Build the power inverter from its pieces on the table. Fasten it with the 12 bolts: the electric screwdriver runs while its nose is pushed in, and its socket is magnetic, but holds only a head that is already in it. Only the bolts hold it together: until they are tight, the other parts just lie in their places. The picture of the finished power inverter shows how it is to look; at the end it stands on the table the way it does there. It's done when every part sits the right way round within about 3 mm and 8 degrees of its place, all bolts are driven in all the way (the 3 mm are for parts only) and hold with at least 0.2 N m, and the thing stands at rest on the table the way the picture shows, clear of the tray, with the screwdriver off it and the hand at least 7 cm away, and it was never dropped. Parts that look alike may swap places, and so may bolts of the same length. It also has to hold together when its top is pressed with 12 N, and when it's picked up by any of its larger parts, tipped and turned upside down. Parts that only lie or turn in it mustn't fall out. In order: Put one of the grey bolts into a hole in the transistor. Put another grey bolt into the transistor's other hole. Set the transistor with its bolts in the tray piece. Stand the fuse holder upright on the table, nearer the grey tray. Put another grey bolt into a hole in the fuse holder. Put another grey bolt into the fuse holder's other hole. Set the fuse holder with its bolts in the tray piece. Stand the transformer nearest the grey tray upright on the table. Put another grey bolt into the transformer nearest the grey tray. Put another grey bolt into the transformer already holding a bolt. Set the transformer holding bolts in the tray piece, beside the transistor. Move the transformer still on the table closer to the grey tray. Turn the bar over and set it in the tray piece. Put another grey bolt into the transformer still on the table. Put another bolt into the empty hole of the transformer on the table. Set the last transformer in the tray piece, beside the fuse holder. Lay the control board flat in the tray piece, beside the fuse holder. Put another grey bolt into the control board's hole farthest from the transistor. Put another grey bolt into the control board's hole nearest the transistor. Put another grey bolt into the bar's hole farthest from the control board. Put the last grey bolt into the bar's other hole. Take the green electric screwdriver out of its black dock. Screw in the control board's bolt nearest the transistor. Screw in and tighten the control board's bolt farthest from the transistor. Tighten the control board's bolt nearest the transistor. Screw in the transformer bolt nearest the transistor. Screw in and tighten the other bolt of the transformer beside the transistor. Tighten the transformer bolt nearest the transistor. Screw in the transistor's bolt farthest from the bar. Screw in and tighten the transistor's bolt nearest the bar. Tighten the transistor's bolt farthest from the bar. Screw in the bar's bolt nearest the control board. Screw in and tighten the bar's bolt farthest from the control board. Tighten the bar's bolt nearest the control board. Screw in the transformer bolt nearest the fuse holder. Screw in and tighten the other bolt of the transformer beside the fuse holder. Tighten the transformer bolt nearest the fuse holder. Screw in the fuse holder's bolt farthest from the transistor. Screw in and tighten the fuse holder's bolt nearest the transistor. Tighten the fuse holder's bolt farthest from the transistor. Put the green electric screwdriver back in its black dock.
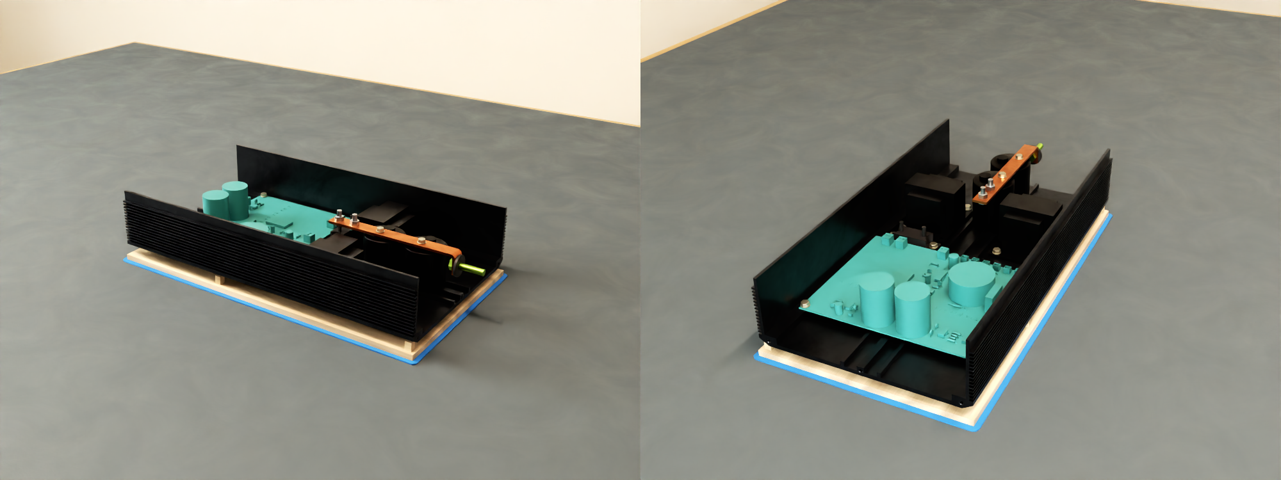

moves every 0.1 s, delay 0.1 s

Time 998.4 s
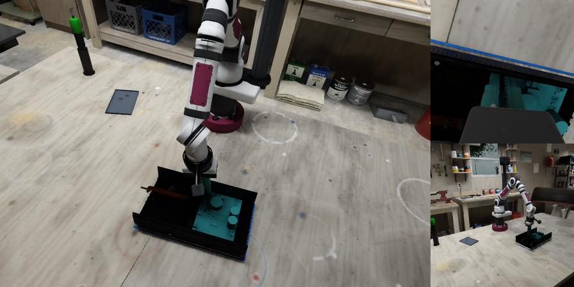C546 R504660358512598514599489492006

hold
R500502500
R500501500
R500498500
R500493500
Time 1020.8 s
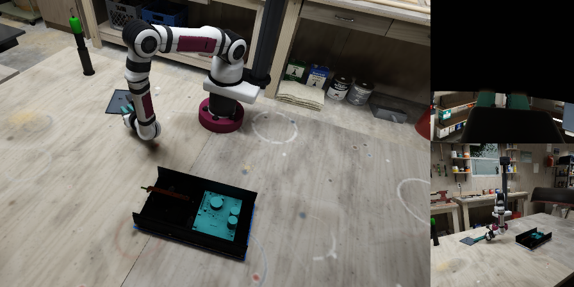C546 R428665449451535580415501448013

hold
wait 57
R500499499
R500497499
R500492496497501503500
R501488490494503507500
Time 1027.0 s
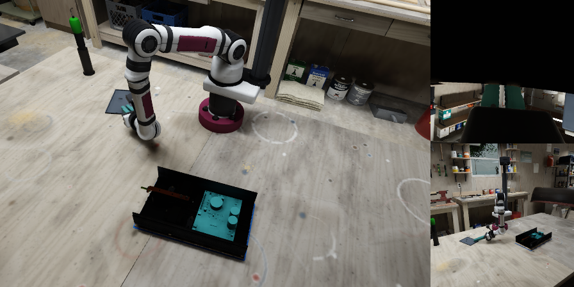C546 R428664449451535580415501448006

R503485482489507513500
R505484473483510520500
R507484466479513524500
R509486463476515525500
R511487462475516525500
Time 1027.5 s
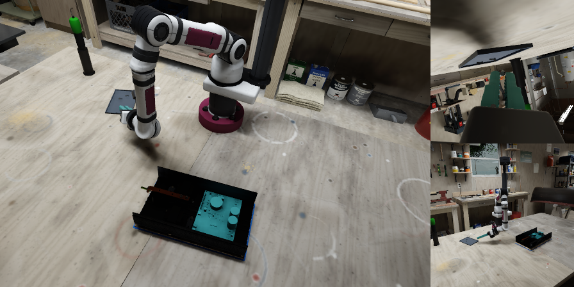C546 R431656435452541577414460468006

R513488462474517525500
R515490463473519524500
R516491463473520522500
R517491463473521520500
R518492463472522519500
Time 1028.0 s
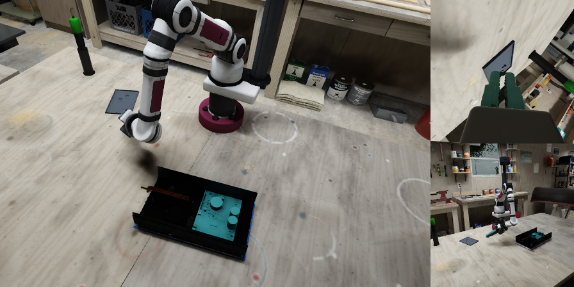C546 R438651415455555570440423522006

R520493463472523518500
R523493464473525517500
R525493465474526515500
R526494465474527513500
R528495465474529512500
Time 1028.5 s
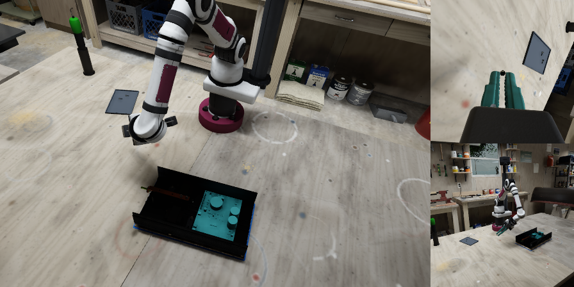C546 R449646395462573557487435575006

R530496465475530510500
R533496466477532508500
R535496468478533506500
R537497469480535505500
R539498470481536503500
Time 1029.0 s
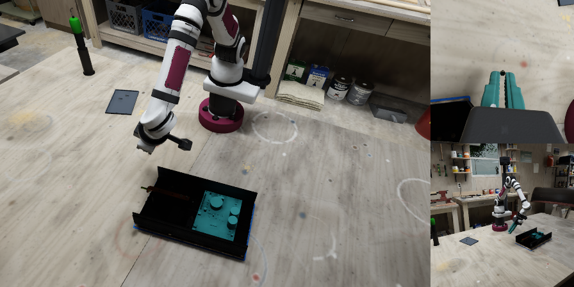C546 R465643377475588541544472586006

R541500471484537501500
R542500473486538500500
R544501475489539498500
R546501477491539497500
R544505480494537496500
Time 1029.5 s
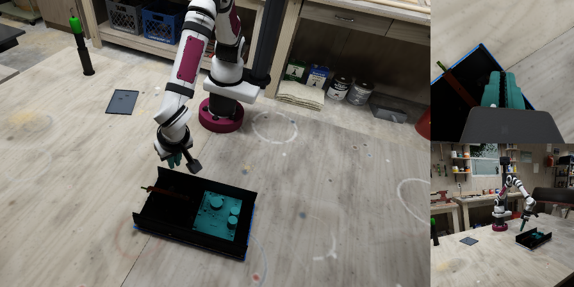C546 R486643363497596528590491542006

R541510483496534495500
R533517487498528495500
R522523492499519497500
R512525496500511498500
R505521498
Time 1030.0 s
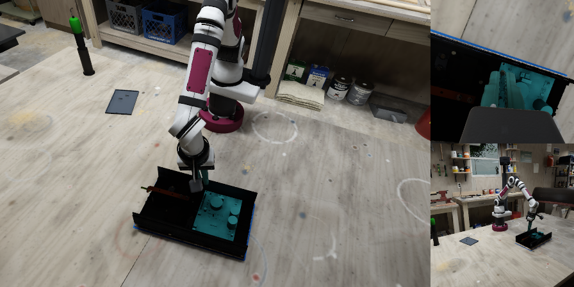C546 R503651356514597521599487495006

R501513499
R499505500499500500500
hold
hold
hold
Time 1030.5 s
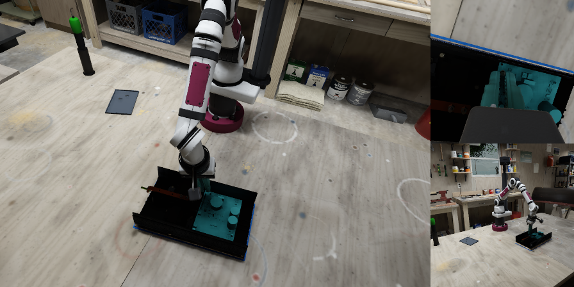C546 R504655356515597520599486493006

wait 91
R501501500
R501502501
R501504502
R501507503500500501500
R502509503
R502509503500500501500
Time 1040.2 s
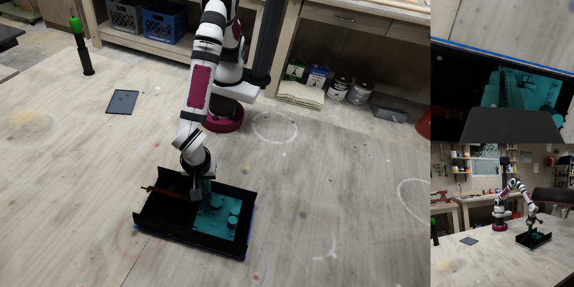C546 R504658357515597521599487493006

R501507502
R500504501
R500502500
R500501500
R500501500
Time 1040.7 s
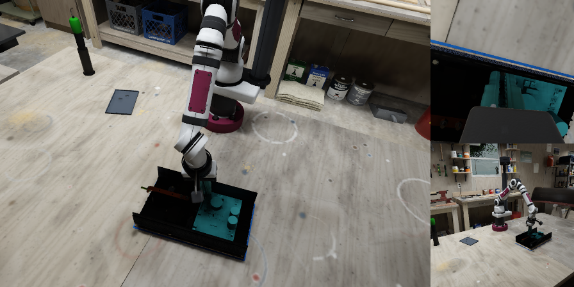C546 R505660357514597521599487493006

hold
hold
hold
R499502500
hold
hold
